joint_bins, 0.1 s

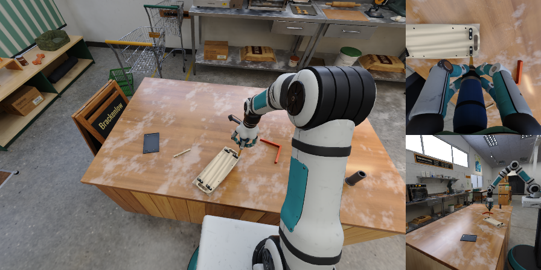R joints -8 32 109 -1 38 94, 572 72 170, 3 0 -100, 7 -100 0, 26, tips 0 -27 146, 20 -8 146, 10 14 145, -13 14 146, -24 -9 146. Torso joints 720. Base. Camera 18 198 900, 61 9 -78, 15 -99 0

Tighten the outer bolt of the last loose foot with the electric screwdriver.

128 129 128 128 128 128 19 128 128 128 128 128 128 128 128 128 128 128 128 128 128 128 128 128 128 128
